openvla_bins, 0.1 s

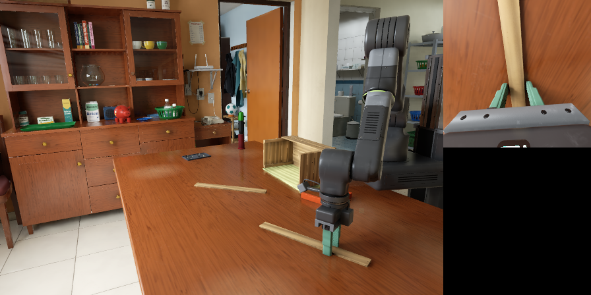R 287 259 762, 4 97 23, 66 -19 72, 40. Base. Camera 1210, -3 -97 -23

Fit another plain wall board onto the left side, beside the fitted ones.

128 127 128 128 128 129 46 128 128 128
